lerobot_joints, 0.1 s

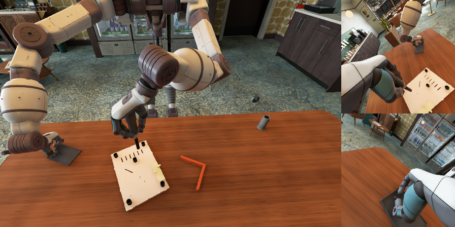R joints 87 45 -124 55 -73 87 -3, 601 -566 771, 0 0 -100, -99 -16 0, 6, tips 24 39 133, 27 77 135, 9 54 93. L joints 67 13 -43 82 61 -85 -28, 753 -78 1077, 6 7 -100, -27 96 5, 17, tips 24 -38 152, 34 -80 154, 8 -71 152. Torso joints 554. Base. Camera 1112 38 1487, -73 3 -68, 5 100 -2
{"right_j1.pos": 87.3, "right_j2.pos": 45.0, "right_j3.pos": -123.6, "right_j4.pos": 55.1, "right_j5.pos": -72.7, "right_j6.pos": 87.1, "right_j7.pos": -2.7, "right_grip.pos": 5, "right_thumb_x.pos": 23.9, "right_thumb_y.pos": 39.3, "right_thumb_z.pos": 133.4, "right_index_x.pos": 26.6, "right_index_y.pos": 76.9, "right_index_z.pos": 135.4, "right_middle_x.pos": 8.8, "right_middle_y.pos": 54.4, "right_middle_z.pos": 92.8, "left_j1.pos": 66.7, "left_j2.pos": 12.7, "left_j3.pos": -43.1, "left_j4.pos": 82.4, "left_j5.pos": 60.6, "left_j6.pos": -84.7, "left_j7.pos": -28.3, "left_grip.pos": 15, "left_thumb_x.pos": 23.5, "left_thumb_y.pos": -37.6, "left_thumb_z.pos": 152.3, "left_index_x.pos": 33.9, "left_index_y.pos": -80.0, "left_index_z.pos": 154.3, "left_middle_x.pos": 8.4, "left_middle_y.pos": -70.7, "left_middle_z.pos": 151.7, "t1.pos": 554.0, "forward.pos": 0.0, "left.pos": 0.0, "turn_left.pos": 0.0}

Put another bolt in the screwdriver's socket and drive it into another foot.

{"right_j1.pos": 86.8, "right_j2.pos": 44.3, "right_j3.pos": -124.5, "right_j4.pos": 54.2, "right_j5.pos": -72.2, "right_j6.pos": 86.1, "right_j7.pos": -3.2, "right_grip.pos": 5, "right_thumb_x.pos": 24.6, "right_thumb_y.pos": 38.8, "right_thumb_z.pos": 133.1, "right_index_x.pos": 26.7, "right_index_y.pos": 77.0, "right_index_z.pos": 135.4, "right_middle_x.pos": 8.8, "right_middle_y.pos": 54.9, "right_middle_z.pos": 93.4, "left_j1.pos": 66.7, "left_j2.pos": 12.7, "left_j3.pos": -43.1, "left_j4.pos": 82.4, "left_j5.pos": 60.7, "left_j6.pos": -84.7, "left_j7.pos": -28.3, "left_grip.pos": 2, "left_thumb_x.pos": 26.0, "left_thumb_y.pos": -69.6, "left_thumb_z.pos": 139.8, "left_index_x.pos": 31.0, "left_index_y.pos": -62.4, "left_index_z.pos": 148.9, "left_middle_x.pos": 7.9, "left_middle_y.pos": -59.7, "left_middle_z.pos": 145.8, "t1.pos": 554.5, "forward.pos": -0.1, "left.pos": 0.0, "turn_left.pos": 0.0}
